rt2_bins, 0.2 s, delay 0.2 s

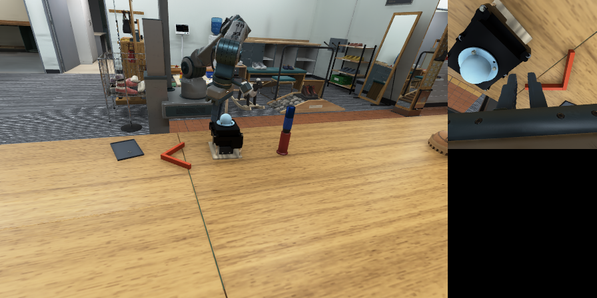R 32 -584 170, -8 19 -98, -69 -71 -8, 15. Base. Camera -184 -1333 458, 28 84 -47, 95 -29 6

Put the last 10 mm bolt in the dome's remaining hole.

0 98 127 125 115 108 139 220 128 128 128
